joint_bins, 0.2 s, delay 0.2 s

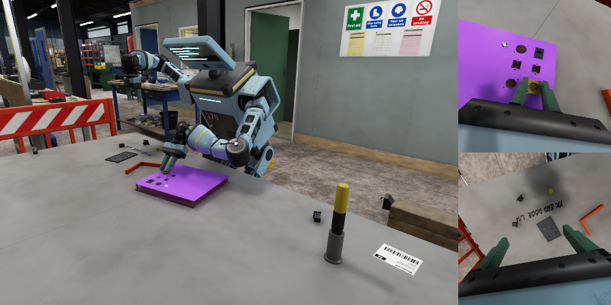R joints 21 120 25 113 122 -90 33, 404 -389 302, 0 0 -100, 0 100 0, 110. L joints 85 24 -75 117 11 -106 -92, 533 104 55, 70 20 -68, 28 -96 0, 27. Torso joints 354. Base. Camera 1138 1124 523, -66 -67 -32, -71 70 0

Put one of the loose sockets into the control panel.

128 128 128 128 128 128 128 255 128 128 128 128 128 128 128 0 128 128 128 128
